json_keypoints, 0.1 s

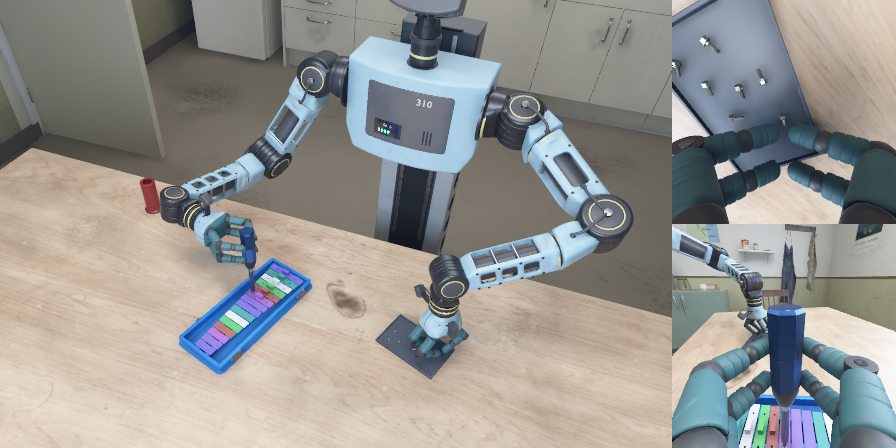R 464 -225 167, 16 98 -6, 99 -16 1, 22, tips 19 -18 129, 19 20 131, -19 20 131, -19 -18 130. L 422 214 9, 4 5 -100, -78 63 0, 6, tips 19 11 109, 19 -11 109, -19 -11 109, -19 11 109. Base. Camera 1144 276 987, -68 -29 -67, -42 91 3
{"right": {"points": [444.3, -343.5, 174.9, 443.3, -221.9, 167.1, 484.7, -228.8, 167.6], "thumb": [18.7, -17.8, 128.9], "index": [18.6, 20.4, 131.1], "middle": [-18.6, 20.4, 130.9], "ring": [-18.6, -18.1, 129.8]}, "left": {"points": [416.5, 208.1, 128.7, 411.7, 222.7, 9.0, 431.9, 206.3, 9.0], "thumb": [18.5, 11.2, 109.3], "index": [18.6, -11.1, 109.0], "middle": [-18.6, -10.6, 109.1], "ring": [-18.6, 11.0, 109.3]}, "base": [0.0, 0.0, 0.000]}

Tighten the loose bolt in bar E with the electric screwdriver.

{"right": {"points": [443.5, -346.4, 172.1, 449.9, -226.0, 164.3, 476.9, -230.5, 164.8], "thumb": [18.6, 5.8, 117.1], "index": [18.6, -18.2, 107.8], "middle": [-18.6, -17.3, 108.1], "ring": [-18.6, 17.3, 108.5]}, "left": {"points": [416.6, 208.3, 128.4, 411.7, 222.8, 8.6, 431.9, 206.5, 8.6], "thumb": [18.5, 11.5, 109.6], "index": [18.6, -11.0, 109.6], "middle": [-18.6, -11.5, 109.4], "ring": [-18.6, 11.2, 109.4]}}
